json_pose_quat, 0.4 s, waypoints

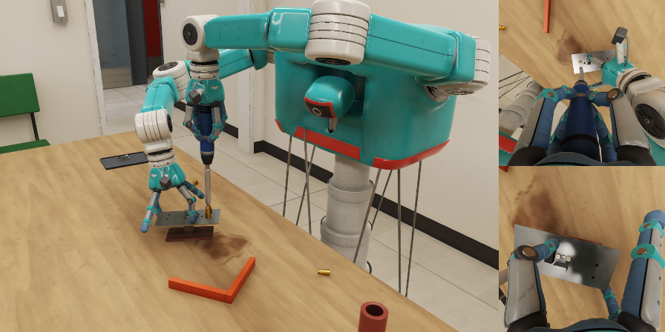R 490 -100 811, -8 21 -97, 32 -92 -23, 87, tips 0 -50 123, 96 0 109, 0 50 123, -96 0 109. L 426 -61 1005, 0 -1 -100, 100 0 0, 19, tips 0 14 121, 18 0 122, 0 -18 122, -16 0 122. Base. Camera 912 726 1315, -56 -73 -38, -79 61 1
{"right": {"position": [0.490, -0.100, 0.811], "rotation": [0.113, -0.980, -0.165, 0.020], "gripper": 0.087, "thumb": [0.000, -0.050, 0.123], "index": [0.096, 0.000, 0.109], "middle": [0.000, 0.050, 0.123], "ring": [-0.096, 0.000, 0.109]}, "left": {"position": [0.426, -0.061, 1.005], "rotation": [0.004, 0.707, 0.707, -0.002], "gripper": 0.019, "thumb": [0.000, 0.014, 0.121], "index": [0.018, 0.000, 0.122], "middle": [0.000, -0.018, 0.122], "ring": [-0.016, 0.000, 0.122]}, "base": [0.000, 0.000, 0.000]}

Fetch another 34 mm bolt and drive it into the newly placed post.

{"right": {"rotation": [0.112, -0.980, -0.166, 0.020], "gripper": 0.085, "thumb": [0.000, -0.049, 0.123], "middle": [0.000, 0.050, 0.122], "ring": [-0.096, 0.000, 0.108]}, "left": {"position": [0.426, -0.061, 1.007], "rotation": [0.007, 0.707, 0.707, 0.001], "gripper": 0.004, "thumb": [0.000, -0.013, 0.101], "index": [-0.020, 0.000, 0.089], "middle": [0.000, 0.020, 0.089], "ring": [0.022, 0.000, 0.088]}}
